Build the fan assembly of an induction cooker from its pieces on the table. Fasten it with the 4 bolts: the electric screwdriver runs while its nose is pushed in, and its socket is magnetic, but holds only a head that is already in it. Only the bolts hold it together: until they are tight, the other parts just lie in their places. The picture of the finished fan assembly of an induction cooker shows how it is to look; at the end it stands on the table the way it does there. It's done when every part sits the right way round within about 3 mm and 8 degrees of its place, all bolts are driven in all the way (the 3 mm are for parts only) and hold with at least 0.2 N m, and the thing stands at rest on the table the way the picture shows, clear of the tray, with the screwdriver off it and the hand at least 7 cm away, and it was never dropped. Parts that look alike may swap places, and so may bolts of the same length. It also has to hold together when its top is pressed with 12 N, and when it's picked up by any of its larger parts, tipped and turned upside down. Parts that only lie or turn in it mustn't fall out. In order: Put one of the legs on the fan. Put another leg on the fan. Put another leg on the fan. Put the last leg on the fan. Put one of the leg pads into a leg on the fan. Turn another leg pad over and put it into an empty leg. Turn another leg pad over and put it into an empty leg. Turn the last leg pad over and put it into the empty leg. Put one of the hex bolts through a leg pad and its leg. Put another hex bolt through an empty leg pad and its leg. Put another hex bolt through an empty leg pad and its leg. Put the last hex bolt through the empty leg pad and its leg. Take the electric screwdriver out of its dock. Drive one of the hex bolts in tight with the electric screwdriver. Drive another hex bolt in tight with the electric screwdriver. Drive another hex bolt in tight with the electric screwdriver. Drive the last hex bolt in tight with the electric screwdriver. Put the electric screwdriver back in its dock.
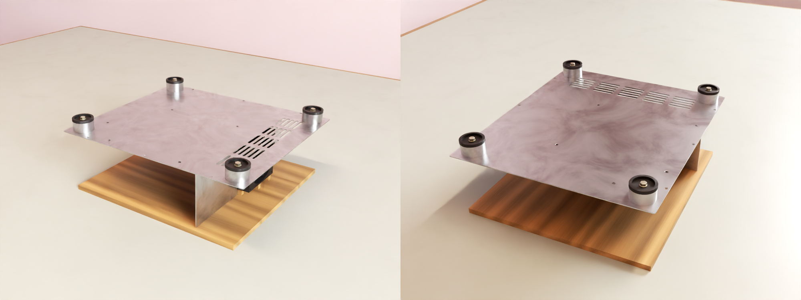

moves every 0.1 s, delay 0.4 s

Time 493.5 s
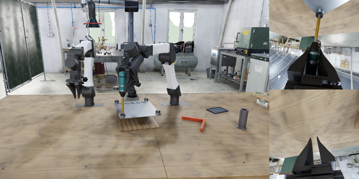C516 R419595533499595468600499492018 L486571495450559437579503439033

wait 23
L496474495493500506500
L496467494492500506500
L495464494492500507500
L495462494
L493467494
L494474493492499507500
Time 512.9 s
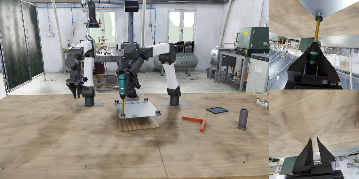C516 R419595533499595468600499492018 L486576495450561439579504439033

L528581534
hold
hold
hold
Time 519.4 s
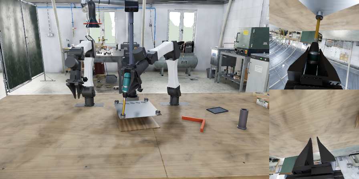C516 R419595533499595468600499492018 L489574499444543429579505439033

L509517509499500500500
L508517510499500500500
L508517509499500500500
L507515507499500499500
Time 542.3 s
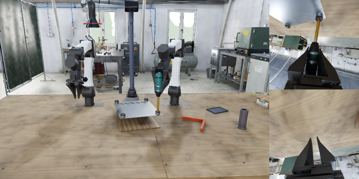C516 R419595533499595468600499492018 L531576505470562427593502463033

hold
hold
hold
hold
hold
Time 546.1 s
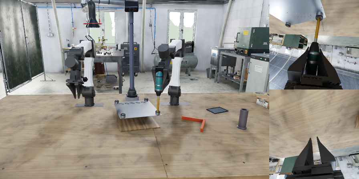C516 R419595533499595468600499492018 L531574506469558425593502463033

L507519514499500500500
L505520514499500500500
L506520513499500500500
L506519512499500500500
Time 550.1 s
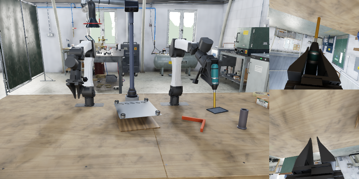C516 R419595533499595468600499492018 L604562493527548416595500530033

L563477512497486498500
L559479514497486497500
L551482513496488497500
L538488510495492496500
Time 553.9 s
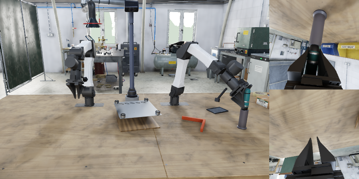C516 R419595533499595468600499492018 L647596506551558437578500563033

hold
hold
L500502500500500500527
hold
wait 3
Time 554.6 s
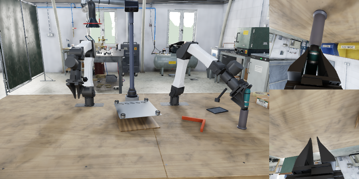C516 R419595533499595468600499492018 L647596506551558437577501563034

L496500505
L491499512499500500500
L486498519
L482497522
L483496523
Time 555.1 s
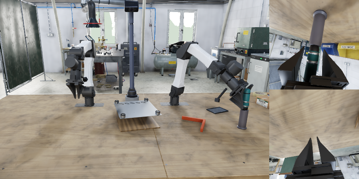C516 R419595533499595468600499492018 L647596506551558437577501563060

L484497521499499500500
L486499518
L489500515
L493501511
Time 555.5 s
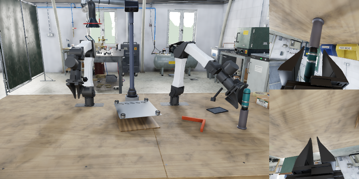C516 R419595533499595468600499492018 L642597513551559437577501563060

hold
hold
hold
hold
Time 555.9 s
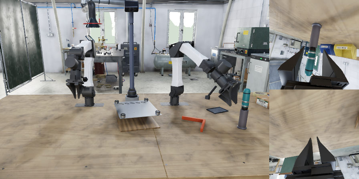C516 R419595533499595468600499492018 L637596519551558437577501564060

hold
hold
hold
hold
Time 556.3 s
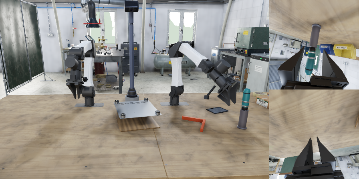C516 R419595533499595468600499492018 L637596520551558437577501564060

hold
hold
hold
hold
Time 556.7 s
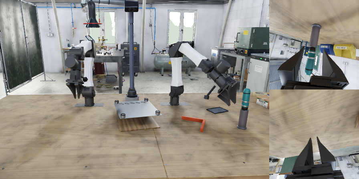C516 R419595533499595468600499492018 L637596520551558437577501564060

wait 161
L499500502500500500500
done
